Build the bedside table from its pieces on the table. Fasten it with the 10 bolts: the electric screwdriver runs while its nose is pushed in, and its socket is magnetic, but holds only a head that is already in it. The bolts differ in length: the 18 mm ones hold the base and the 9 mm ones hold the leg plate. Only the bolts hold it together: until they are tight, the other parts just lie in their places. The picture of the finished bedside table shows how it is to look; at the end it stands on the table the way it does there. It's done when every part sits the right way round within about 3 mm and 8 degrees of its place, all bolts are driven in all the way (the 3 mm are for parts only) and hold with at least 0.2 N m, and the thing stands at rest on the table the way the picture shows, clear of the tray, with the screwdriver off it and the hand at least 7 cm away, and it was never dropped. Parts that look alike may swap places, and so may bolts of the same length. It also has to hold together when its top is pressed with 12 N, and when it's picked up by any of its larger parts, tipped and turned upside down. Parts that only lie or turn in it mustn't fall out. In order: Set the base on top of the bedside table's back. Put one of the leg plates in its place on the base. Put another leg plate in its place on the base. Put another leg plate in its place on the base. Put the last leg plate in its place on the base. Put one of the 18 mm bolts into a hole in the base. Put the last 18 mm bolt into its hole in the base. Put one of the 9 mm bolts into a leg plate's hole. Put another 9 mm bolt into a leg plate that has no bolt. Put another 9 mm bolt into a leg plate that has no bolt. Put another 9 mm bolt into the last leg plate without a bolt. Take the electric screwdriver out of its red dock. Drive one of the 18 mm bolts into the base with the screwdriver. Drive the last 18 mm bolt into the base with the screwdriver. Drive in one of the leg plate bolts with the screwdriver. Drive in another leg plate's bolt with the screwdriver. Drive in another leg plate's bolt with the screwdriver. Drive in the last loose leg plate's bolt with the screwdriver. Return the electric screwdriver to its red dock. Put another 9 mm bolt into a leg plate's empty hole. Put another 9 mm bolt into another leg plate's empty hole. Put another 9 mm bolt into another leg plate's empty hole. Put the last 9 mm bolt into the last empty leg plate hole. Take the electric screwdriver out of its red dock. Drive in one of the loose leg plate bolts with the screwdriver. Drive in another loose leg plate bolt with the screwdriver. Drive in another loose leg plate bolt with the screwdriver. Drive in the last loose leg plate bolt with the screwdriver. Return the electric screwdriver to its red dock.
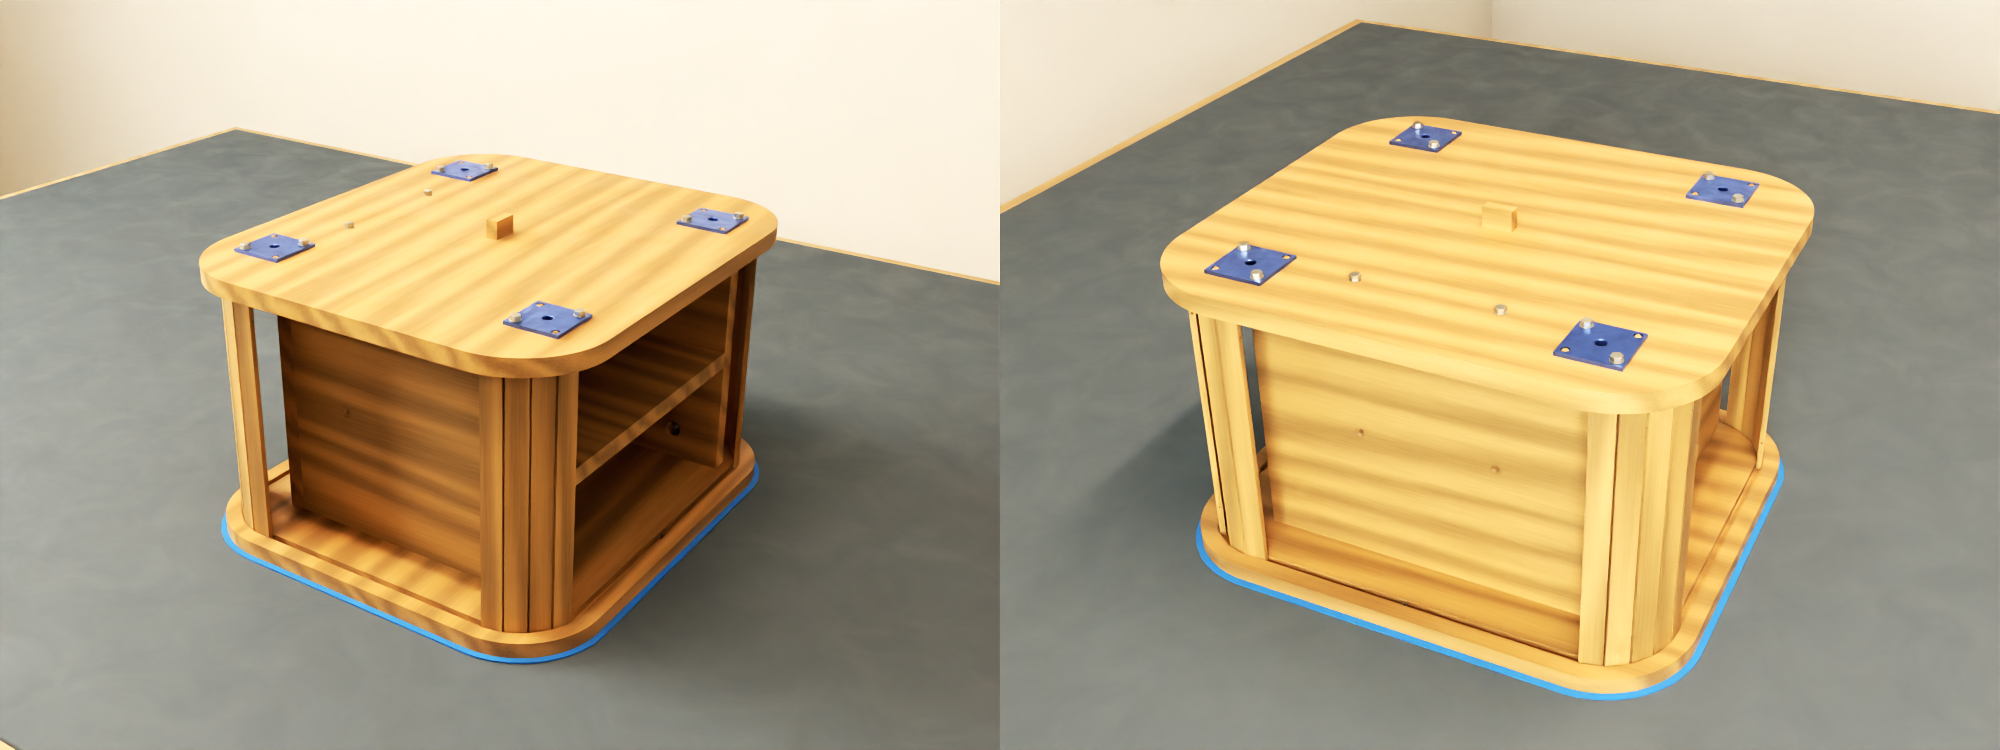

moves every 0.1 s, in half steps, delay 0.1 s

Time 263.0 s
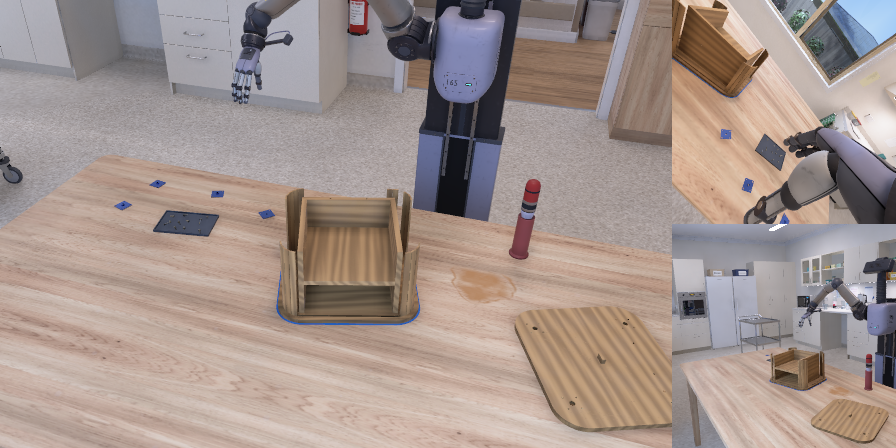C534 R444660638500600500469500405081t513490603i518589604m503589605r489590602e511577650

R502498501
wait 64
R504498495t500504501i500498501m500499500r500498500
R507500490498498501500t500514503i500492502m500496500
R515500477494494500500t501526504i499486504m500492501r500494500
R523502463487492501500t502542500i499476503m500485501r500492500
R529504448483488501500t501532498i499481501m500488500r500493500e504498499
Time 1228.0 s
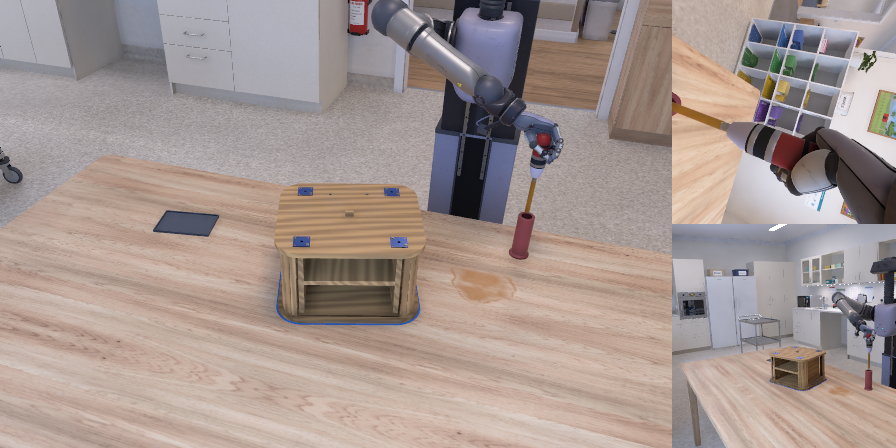C534 R617662547520562424598494520000t511541600i517540602m502539602r490540602e532605616

R499568502
R499572502
R499574502
R501574502
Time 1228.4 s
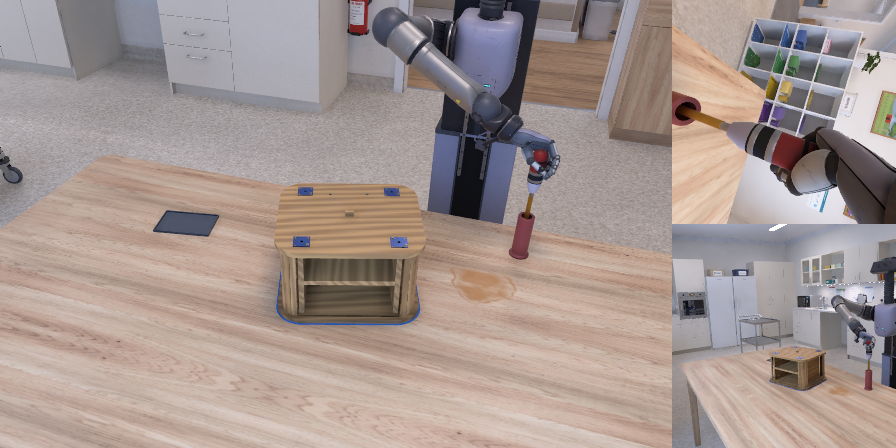C534 R616673546520562424598494521000t511541600i517540602m502539602r490540602e533611612

R501568502
R501560502
R502544501
R502530501
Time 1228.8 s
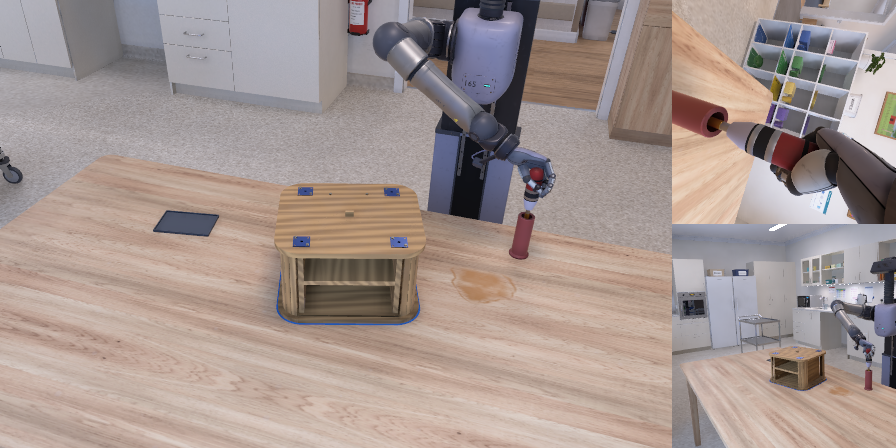C534 R616684546520561424598494521000t511541600i517540602m502539602r490540602e533618610

hold
hold
R501500502
hold
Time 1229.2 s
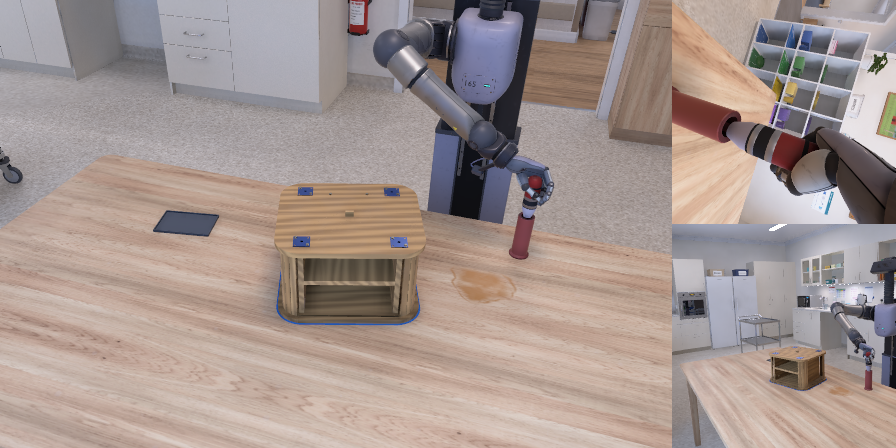C534 R617687546520561424598494521000t511541600i517540602m502539602r490540602e534620609

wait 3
R501500502
R501504502
R501508502
R499508502
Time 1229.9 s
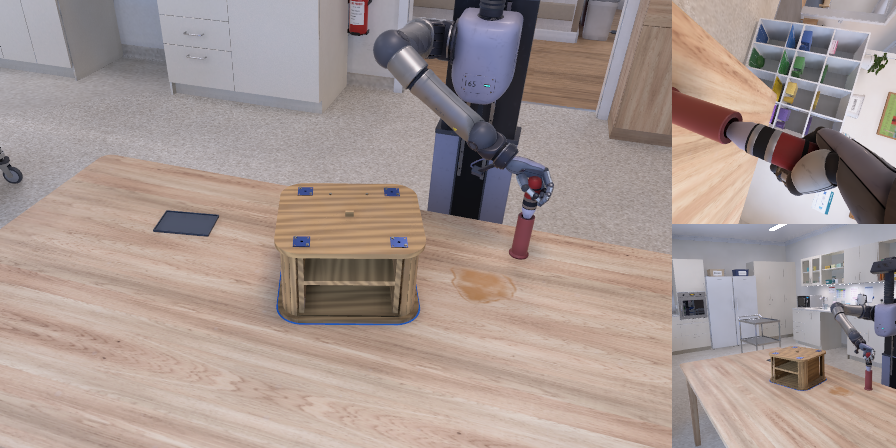C534 R617688546520562424598494521000t511541600i517540602m502539602r490540602e534621609

R499510502
R501510502
R501512502
R502512501
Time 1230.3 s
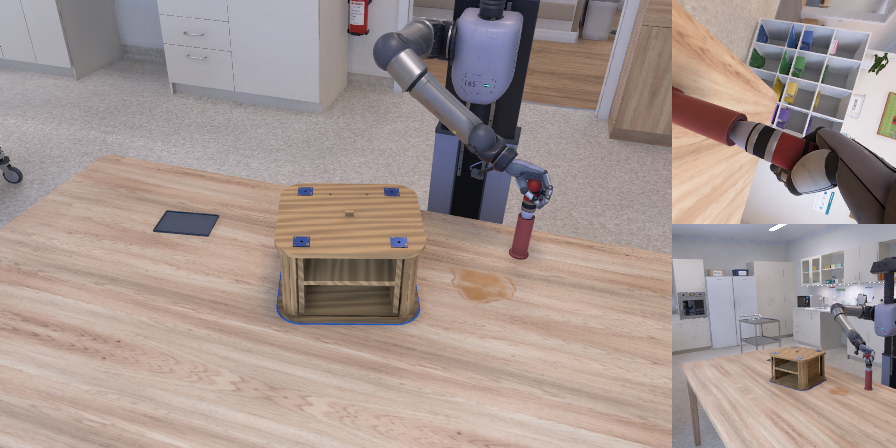C534 R617690546520562424598494520000t511542600i517540602m502539602r490540602e534622609

hold
R502508501
R502498501
hold
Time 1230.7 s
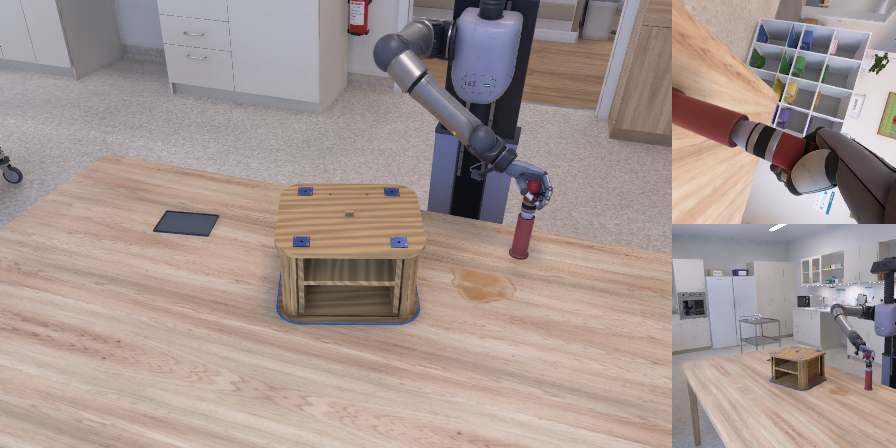C534 R617690546520562424598494520000t511542600i517540602m502539602r490540602e534623609

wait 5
Rt508514493i499489494m501497498
R500500500t500499500i500499500m500499500
Rt500499500i500501500m500502500r500502500
Rt500498500i500502500m499503500r500503500
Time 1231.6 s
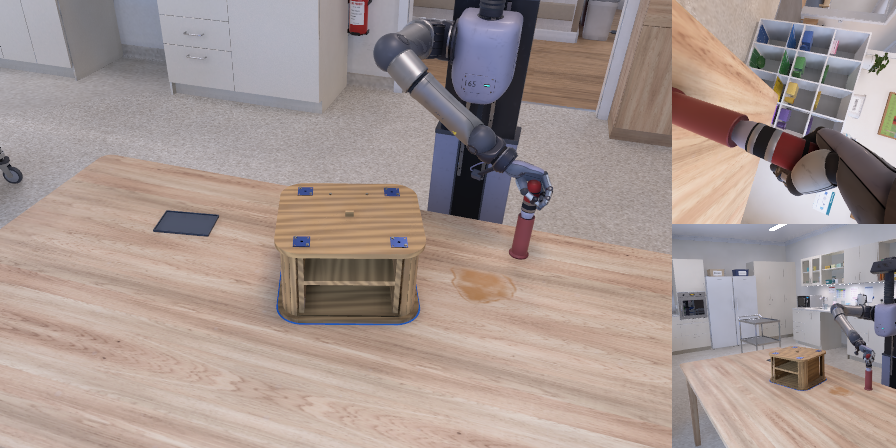C534 R617690546520562424598494520000t511540601i518543603m502539603r490540602e534622609

Rt500497500i500502499m499505500r500505500
Rt500489502i500508500m499510501r499512500
R502500501t501474503i501521501m499519502r499523501
Rt502461503i501525503m500522503r499526500
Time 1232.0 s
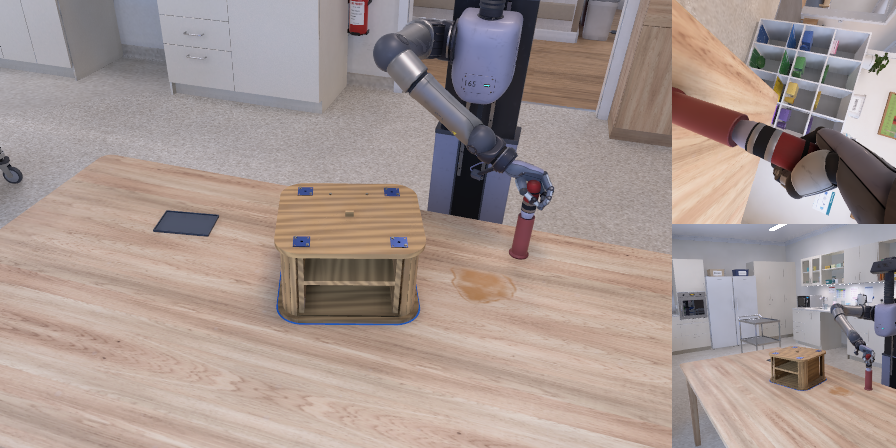C534 R616690546520562424598494520000t511535601i518548603m501546603r489548602e534622609

R502500501498500499500t502463502i499531502m499528502r500524501
Rt501477501i499523501m501523502r500523500
Rt500488500i499513500m502520500r501517499
Ri500506499
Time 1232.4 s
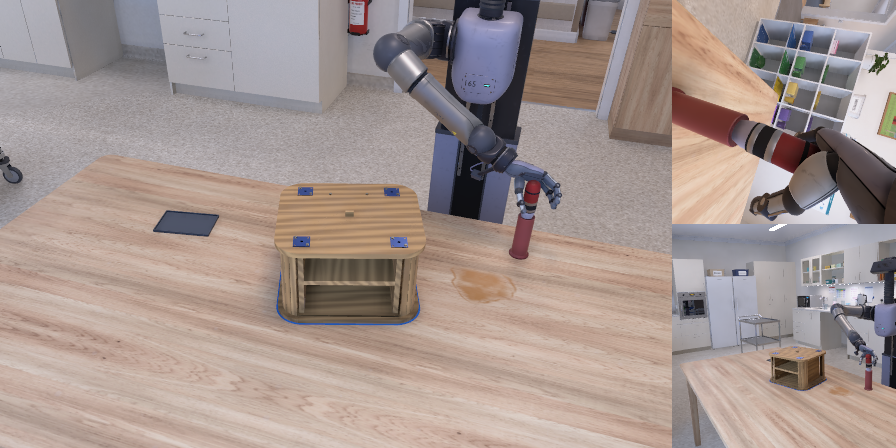C534 R617690546520561423598494520071t513496605i518582606m501577606r489579603e534622609

Rm502506499r501504499
hold
hold
hold
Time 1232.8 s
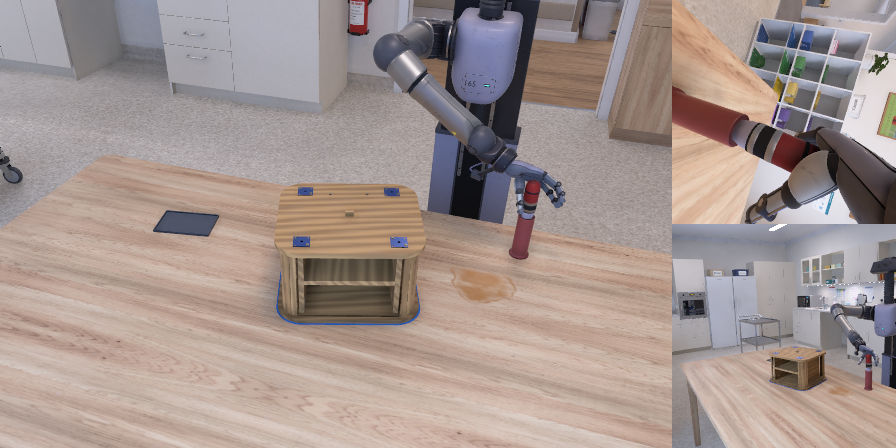C534 R616690546520561423598494520079t512493604i518585605m504585605r490586602e534622609

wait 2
R501496504
R499490512
R495476526
R491460541
R487446554
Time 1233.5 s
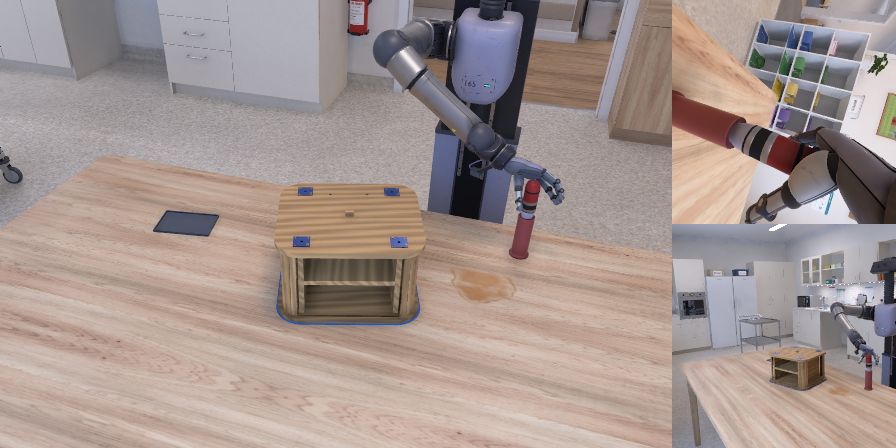C534 R616687549520561423598494520079t512493604i518585605m504585605r490586602e533618610

R487438563
R488444557
R491454545
R494470529
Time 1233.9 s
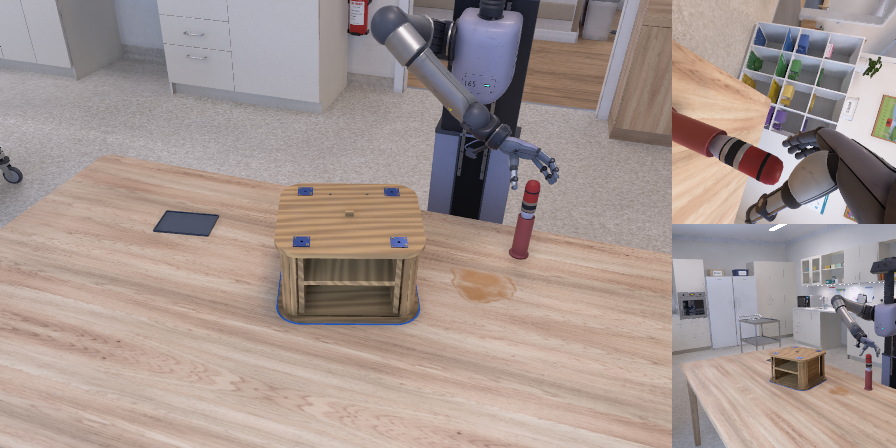C534 R613678558520561423598494520079t512493604i518585605m504585605r490586602e532606615

hold
hold
hold
hold
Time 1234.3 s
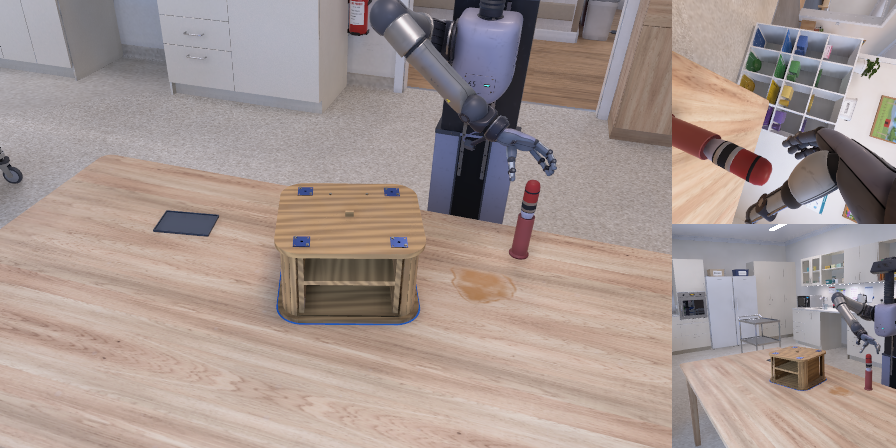C534 R613676560520561423598494520079t512493604i518585605m504585605r490586602e531603617

hold
hold
hold
hold
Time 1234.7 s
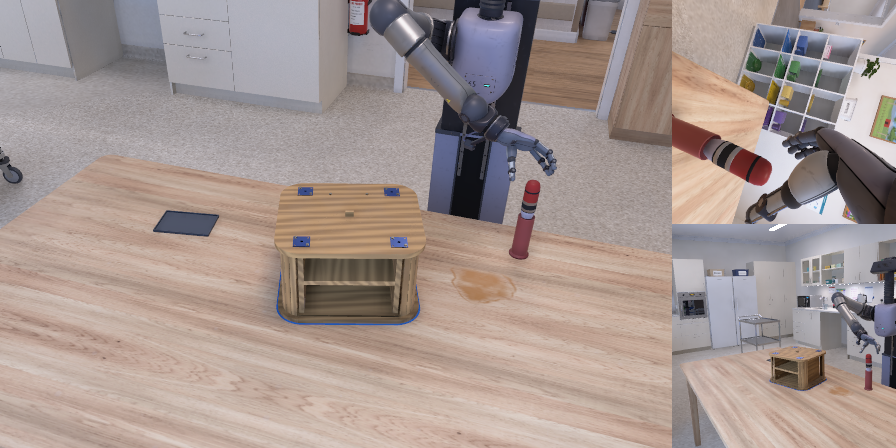C534 R613676560520561423598494520079t512493604i518585605m504585605r490586602e531603617

hold
hold
hold
hold
